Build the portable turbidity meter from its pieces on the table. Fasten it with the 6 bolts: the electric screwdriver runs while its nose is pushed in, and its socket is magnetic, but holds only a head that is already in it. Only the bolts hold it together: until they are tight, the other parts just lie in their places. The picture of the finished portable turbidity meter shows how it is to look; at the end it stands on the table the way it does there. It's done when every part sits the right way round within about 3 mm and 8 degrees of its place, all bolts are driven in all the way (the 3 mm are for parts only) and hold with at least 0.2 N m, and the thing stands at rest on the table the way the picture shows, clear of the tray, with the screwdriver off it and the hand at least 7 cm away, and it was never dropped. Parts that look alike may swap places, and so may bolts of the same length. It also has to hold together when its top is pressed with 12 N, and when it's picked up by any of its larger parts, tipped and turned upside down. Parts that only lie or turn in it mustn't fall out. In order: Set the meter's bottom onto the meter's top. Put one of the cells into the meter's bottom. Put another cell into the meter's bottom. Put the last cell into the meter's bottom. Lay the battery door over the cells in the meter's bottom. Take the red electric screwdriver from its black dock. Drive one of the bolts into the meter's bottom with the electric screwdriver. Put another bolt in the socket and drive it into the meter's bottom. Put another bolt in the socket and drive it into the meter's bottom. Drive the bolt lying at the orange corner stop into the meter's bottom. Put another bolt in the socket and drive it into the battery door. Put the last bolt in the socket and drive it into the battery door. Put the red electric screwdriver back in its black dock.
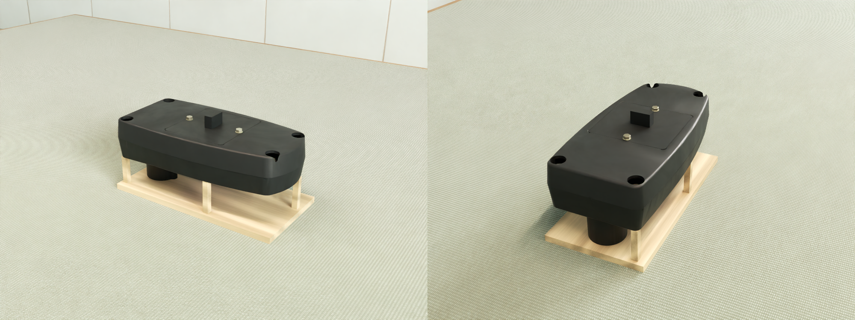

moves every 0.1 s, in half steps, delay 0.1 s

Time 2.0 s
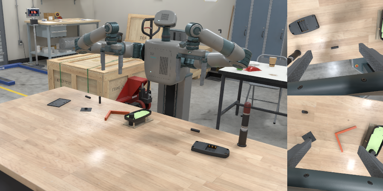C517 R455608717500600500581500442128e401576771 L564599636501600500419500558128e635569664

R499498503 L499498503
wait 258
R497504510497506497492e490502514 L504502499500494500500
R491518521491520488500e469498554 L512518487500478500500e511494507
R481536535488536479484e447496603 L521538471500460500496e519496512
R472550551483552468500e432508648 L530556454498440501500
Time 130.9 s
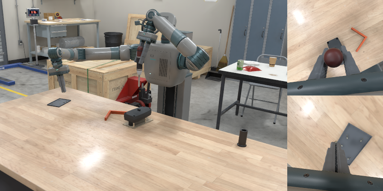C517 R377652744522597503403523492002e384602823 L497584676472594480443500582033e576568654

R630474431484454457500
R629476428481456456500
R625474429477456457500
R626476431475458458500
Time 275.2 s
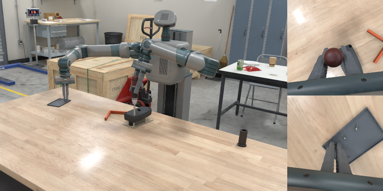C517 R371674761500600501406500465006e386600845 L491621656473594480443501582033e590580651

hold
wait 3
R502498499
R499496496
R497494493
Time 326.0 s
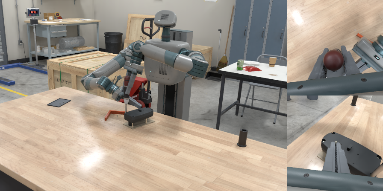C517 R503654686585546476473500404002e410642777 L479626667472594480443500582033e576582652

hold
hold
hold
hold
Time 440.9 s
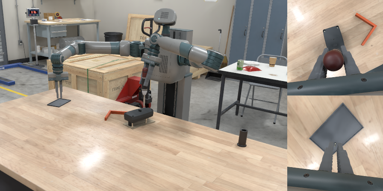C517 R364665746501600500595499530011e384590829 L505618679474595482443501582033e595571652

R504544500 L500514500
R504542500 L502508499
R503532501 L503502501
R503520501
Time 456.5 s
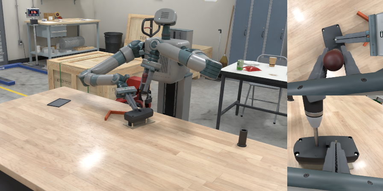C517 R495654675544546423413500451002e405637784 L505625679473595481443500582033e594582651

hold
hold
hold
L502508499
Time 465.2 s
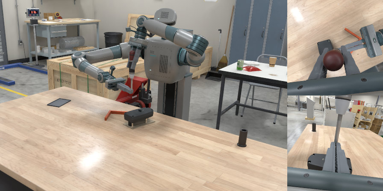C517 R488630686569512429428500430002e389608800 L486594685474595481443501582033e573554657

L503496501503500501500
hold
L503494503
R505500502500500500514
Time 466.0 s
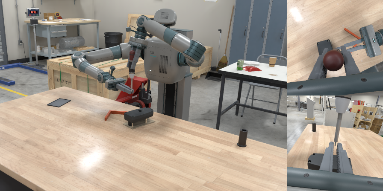C517 R488630686569512429429501430010e389608800 L486594685474595482443500582033e571560656

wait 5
L503492501498500501500
L503480501e506476504
L503464501e512456510
L507446495
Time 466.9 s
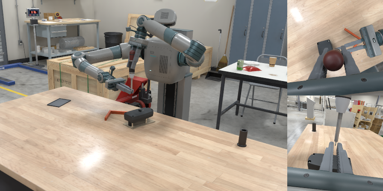C517 R488630686569512429429501430010e389607800 L486592685474595481443500582033e572556657

L515446484e533448513
L530470454e557470504
R503498503 L542508431
R495496510 L544554424
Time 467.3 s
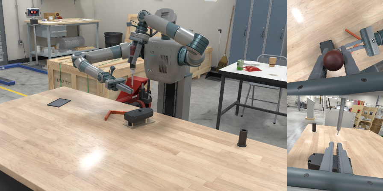C517 R488630686569512429429501430010e389607800 L489587679474595481443500582033e579551658

R488494519 L537592435
R480492527 L525616454e546578474
R479494529 L517624477
L509610490
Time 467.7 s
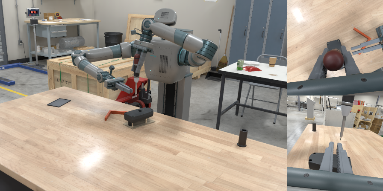C517 R486629689569512429428501430010e387601803 L493601670474595481443500582033e588563654

L506588498500502500500
R500498506 L504552500
hold
L503504503
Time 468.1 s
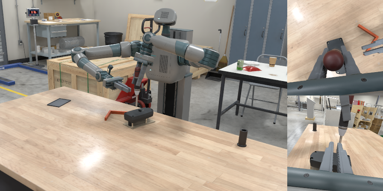C517 R484629691569512429428501430010e387599804 L494615669473595482443500582033e590570652

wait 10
R503498501
hold
hold
hold
hold
hold
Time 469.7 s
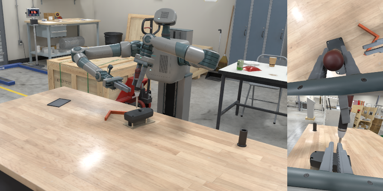C517 R484629691569512429429501430010e387599804 L494616669474595482444500583033e590570652

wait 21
L501500502
L499508503
L499516503
L499518503
L501516502
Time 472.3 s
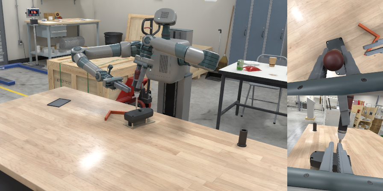C517 R484629691569512429429501430010e387599804 L494618669474595482443500582033e590571652

hold
hold
hold
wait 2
Le493512498
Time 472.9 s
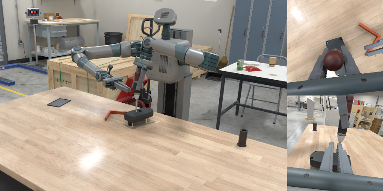C517 R484629691569512429429501430010e387599804 L494620669474595482444500583033e590572652

hold
L501496504
hold
hold
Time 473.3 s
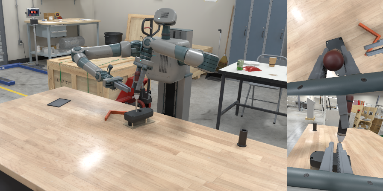C517 R484629691569512429429501430010e387599804 L494620669474595482444500583033e589574651

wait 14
L503498501
L503502501
L503508501
hold
hold
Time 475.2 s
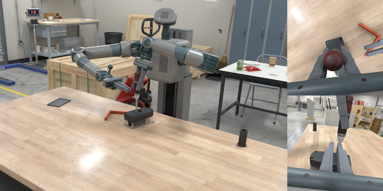C517 R484629691569512429429501430010e387599804 L494621669473595482444500583033e590574651

hold
hold
hold
hold
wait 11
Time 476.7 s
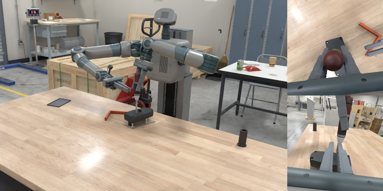C517 R484629691569512429429501430010e387599804 L494622669473595482444500583033e590575651

hold
R503498503501500502503
R513506501508500510503 L501498502
R529514504521500522489 L501502504
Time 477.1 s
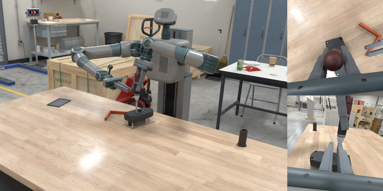C517 R485630691569516429429500430000e387599804 L494622669473595482444500583033e590575651

R549534499534498532500 L503506503
R562554494541500540500 L503508503
R565568480535500536500e535518399 L503508503
R562574466523502526500 L503508501
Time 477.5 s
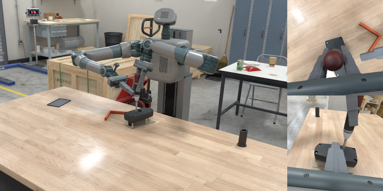C517 R493637690565540435429500429000e391605794 L494623669473594481443500582033e590575651

R552576457511502513500 L503510501
R547574454 L501508502
R536564465e533550451
R526552479
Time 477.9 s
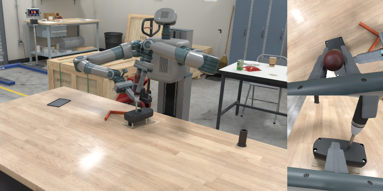C517 R501649682562547437429500430000e397613782 L494623669473594481444500583033e590576651

R514538491
R506524498
R501514502 L501506502
hold
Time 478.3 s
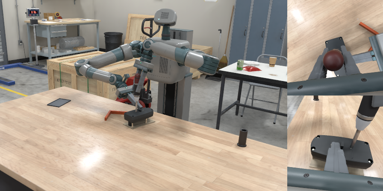C517 R503654681562546437429500430000e399617781 L494623669473594481443500583033e590576651

L501508502
hold
hold
hold
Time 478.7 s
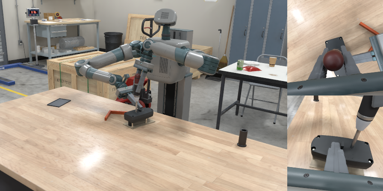C517 R503654681562546437429500430000e399618781 L494624669473594481443500582033e590576651

hold
L501506502
hold
hold
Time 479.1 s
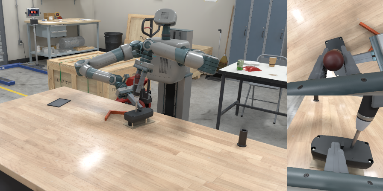C517 R503654681562546437429500430000e398618781 L494624669473594481443500582033e590576651

L501506502
hold
L503506501
hold
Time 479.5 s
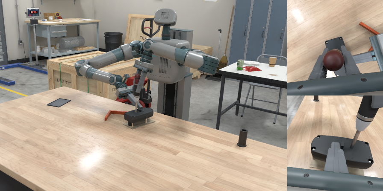C517 R503654681562546437429500430000e398618781 L494624669473594481443500582033e589577651

L503506501
L501508502
hold
hold
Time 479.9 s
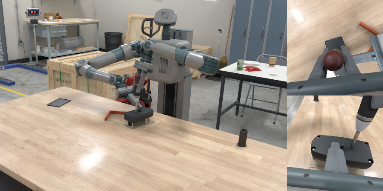C517 R503654681562546436429500430000e398618781 L494624669473594481443500582033e590577651

hold
L503506503
hold
L503508503
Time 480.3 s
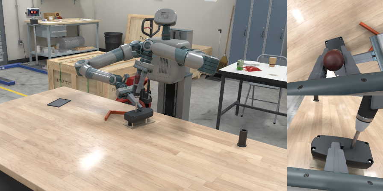C517 R503654681562546437429500430000e398618781 L494624670473594481443500582033e590577651

R501510502
hold
hold
L501508502
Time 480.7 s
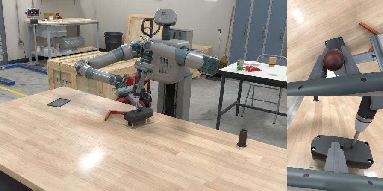C517 R503654681562546436429500430000e399618781 L494625670473594481443500582033e590577651

hold
hold
hold
hold
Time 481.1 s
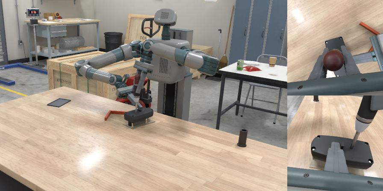C517 R503654681562546436429500430000e399618781 L494625669473594481443500582033e590577651

hold
hold
L501508502
hold
hold
hold
hold
hold
L501510502
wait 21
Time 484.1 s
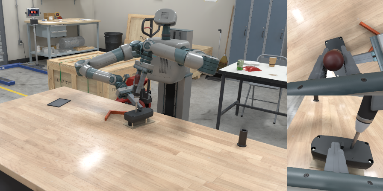C517 R503654681562546436429500430000e399618781 L494625669473594481443500582033e589577651

hold
hold
hold
hold
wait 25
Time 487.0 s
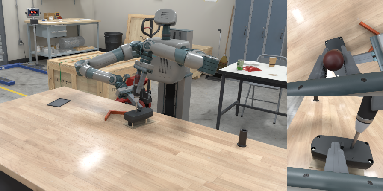C517 R503654681562546436429500430000e399618781 L494625669473594481443500582033e589577651

hold
hold
hold
hold
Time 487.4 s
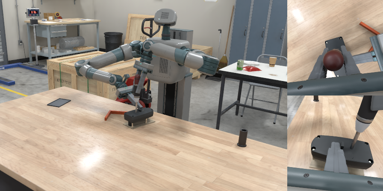C517 R503654681562546436429500430000e399618781 L494625669473594481443500582033e589577651

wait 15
L503502501
L503494501
L501484502
L501478502
L501474502
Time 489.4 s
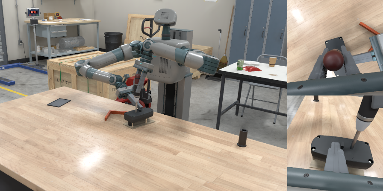C517 R503654681562546436429500430000e399618781 L494624669473595481444500583033e589576651

R499506503 L503462501
R500494504 L507446502500498500500
R496476506503500503500 L514430497500496500500
R485452516507500506500 L546426485502490499500
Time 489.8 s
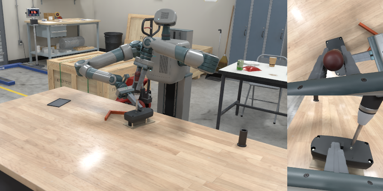C517 R503654681562547437429500430000e398617781 L494618669474595482443500582033e590572652

R471434530511500511500 L581434471501484497500
R445438553518500519500e466374524 L613454459502478499500
R423450572527500526514 L631474450501474497500
R403462588531500531507 L634488447503472497500
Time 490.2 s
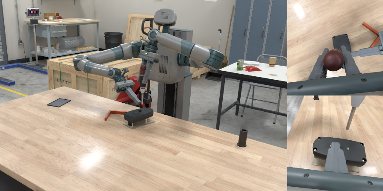C517 R495644688557557441428500430000e393600784 L510608663476595480434499576033e604570653

R394470598534498532500e470370567 L632494448503472497500e620512523
R391474601536498533500 L633496450503470497500
R391476601536498533504 L636496453501470497500
R389476602537498535500 L638498452501470497500
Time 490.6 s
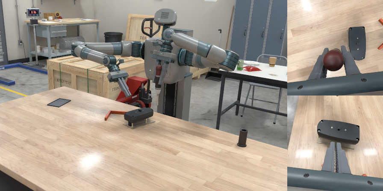C517 R477639703545576454428500430006e389581796 L532607654481596478423499564033e624572658

R387472603537498535503e494424562 L637498450501472497500
R385470603537500535500 L635498449501472497500e606520549
R386468605536500533500 L632496448499472498500
R389466606536500533500 L633494450499470498500
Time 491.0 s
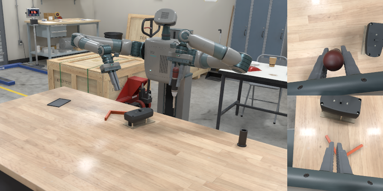C517 R461635717531590468429499430008e388569807 L551608646485596477415499552033e642576666

R388466605536500533503e503446546 L633496452499470498500
R387466603537500535500 L635498451499470498500
R388466598537500535500 L635500451499472498500
R399472590533500530500 L637500448499472498500
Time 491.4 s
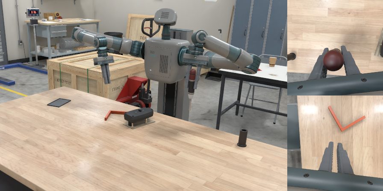C517 R443630734513598486429500430011e388561816 L573608638489596474407500537033e657579675

R417478574526500524500e505476526 L636498446497472499500
R446486548517500517500 L635496444497470499500
R472494528510498509504 L635494444497470499500
L636494446497470499500
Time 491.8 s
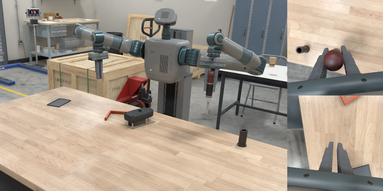C517 R431626745501600499429500430011e389558820 L595608628494596472402500522033e667583684

R496500506503500501497 L637496448496472500500
R497500503 L635498449496472500500
L635498449495472498500
L629504451495472498500
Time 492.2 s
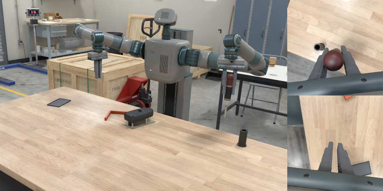C517 R430626745500600501429500430012e389558819 L621609618499596470400500504033e673585692

L619514457496474500500
L585528470496482500500
L547538484
L516530496497496499500
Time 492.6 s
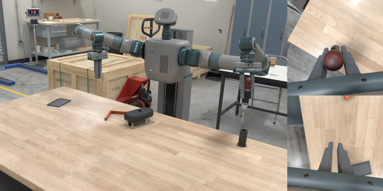C517 R430626745500600501429501430012e389558819 L636612612502595469400500493033e677586697

L503516501
hold
hold
hold
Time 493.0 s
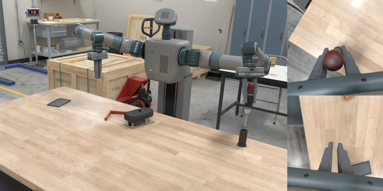C517 R430626745500600501429501430012e389558819 L637616612503595468400500492033e678586698

L499494503
hold
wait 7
L498504505
L496520506
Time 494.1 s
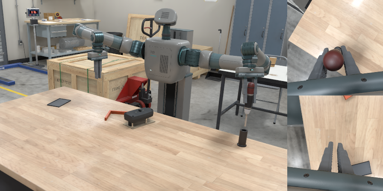C517 R430626745500600501429501430012e389558819 L637616611503595468400500492033e678586698

L496540506
L496556506
L498568505
L498574505
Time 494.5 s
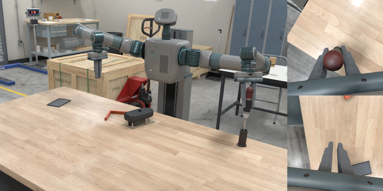C517 R430626745500600501429501430012e389558819 L636625612503595468400501492033e680587701

L498572505
L500566504
L500554504
L500536504
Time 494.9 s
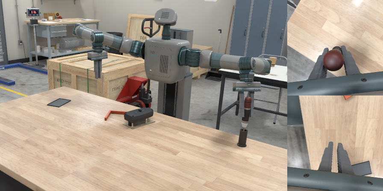C517 R430626745500600501429501430012e389558819 L636638612503595468400500492033e681587703

L500520504
hold
L500500504
hold
